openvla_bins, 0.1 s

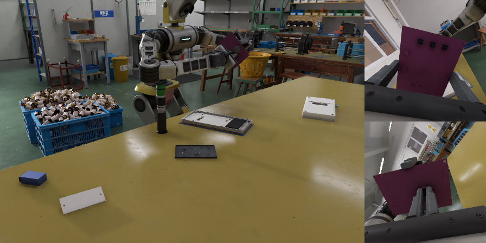R 250 -326 1431, 54 -31 78, 59 80 -10, 7. L 249 -350 1447, -54 30 -79, -60 52 61, 107. Base. Camera 490, 0 -93 -36

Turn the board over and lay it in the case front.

128 128 128 128 128 128 0 128 128 128 128 129 128 255 128 128 128
